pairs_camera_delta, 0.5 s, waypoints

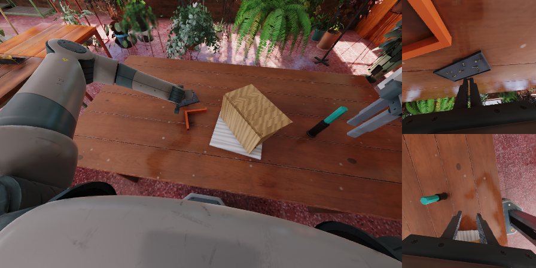R 513 -22 448, 0 53 85, -50 74 -46, 44. L -107 -254 850, 2 -29 96, -100 -2 2, 6. Base. Camera 628, 0 -53 -85

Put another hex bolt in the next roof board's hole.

R: position x=+1 y=+0 z=+0 | L: position x=+56 y=+17 z=-90 rotation rx=-19.6 ry=-11.5 rz=-27.2 grip=-6 | base forward=+0 left=+0 turn_left=+0.0
